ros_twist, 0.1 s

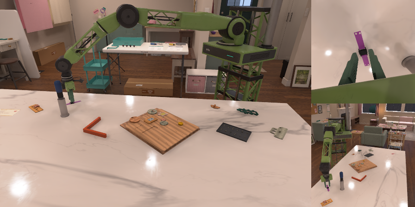R 1101 -257 18, 0 0 -100, -12 99 0, 30. Base. Camera 1166 1023 593, -41 -79 -45, -89 46 0

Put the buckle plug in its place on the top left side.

twist: {linear: {x: 0.000, y: 0.000, z: -0.040}, angular: {x: 0.00, y: 0.00, z: 0.00}}
gripper: {position: 0.030}
cmd_vel: {linear: {x: 0.000, y: 0.000}, angular: {z: 0.00}}
